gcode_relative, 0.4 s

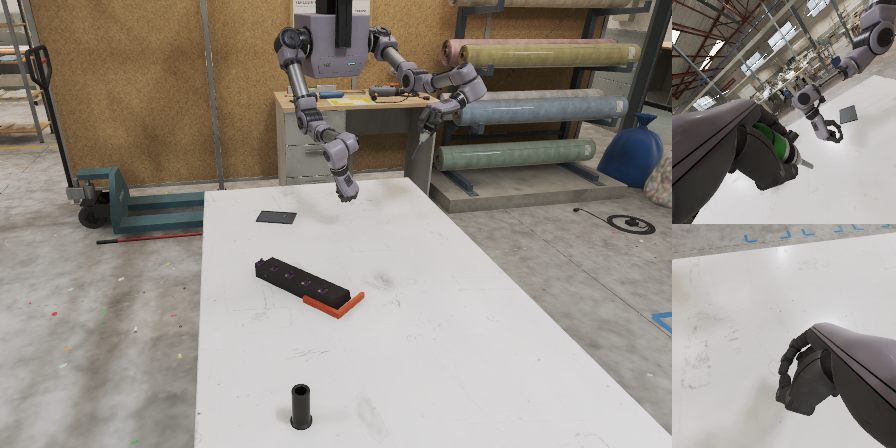R 503 -203 110, -58 -1 -81, 68 55 -49, 0, tips 15 40 108, 21 51 110, 5 44 67, -12 41 59, -27 39 54. L 648 50 379, -5 -38 -92, 9 92 -38, 28, tips 14 -25 124, 22 -68 125, 5 -68 125, -12 -43 56, -28 -40 51. Base. Camera 1950 -1024 831, -78 43 -45, 47 88 2

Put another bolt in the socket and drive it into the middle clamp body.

T1 G91 G1 X16.9 Y21.0 Z9.2 A6.8 B-7.5 C12.2 S0.4
T2 G91 G1 X0.0 Y0.0 Z0.0 A0.0 B0.0 C0.0 S13.8
